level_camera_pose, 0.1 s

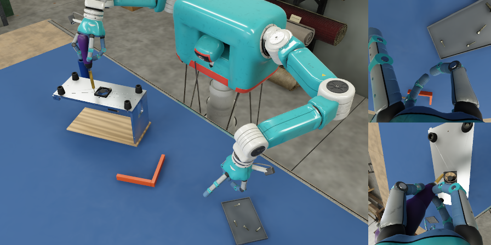R -313 593 991, -20 91 -37, 93 29 22, 24, tips 0 -22 121, 16 0 118, 0 15 118, -20 0 120. L 147 831 661, -14 98 14, 54 19 -82, 6, tips 0 10 111, 96 0 108, 0 -10 111, -96 0 108. Base. Camera 910, 0 66 75, 100 -1 0
R422648498480591463593529522024t500500500i500500500m500500500r500500500 L537708415486598514554519418006t500500500i500500500m500500500r500500500 B500500500

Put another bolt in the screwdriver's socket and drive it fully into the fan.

R422648498480591463593530522009t499526483i481489488m494485491r532490476 L539712410495600506543507410007i499500500r501500501
